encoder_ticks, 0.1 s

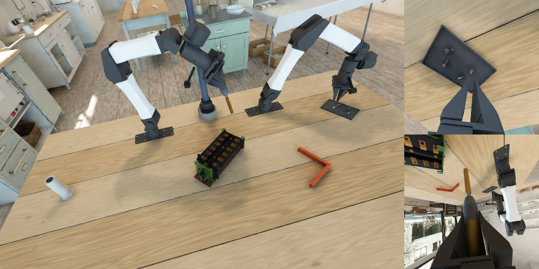R joints 71 -14 95 46 89 0, 177 39 275, 25 75 -61, -95 32 1, 30. L joints -77 21 97 62 91 69, 171 625 45, -2 0 -100, -56 -83 1, 12. Camera 820 -148 682, -70 9 -70, 23 97 -11
2851,1893,3128,2572,3063,2047,30,1167,2284,3154,2756,3085,2831,12

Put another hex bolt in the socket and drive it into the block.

2851,1893,3128,2572,3063,2047,25,1166,2293,3175,2725,3085,2831,12
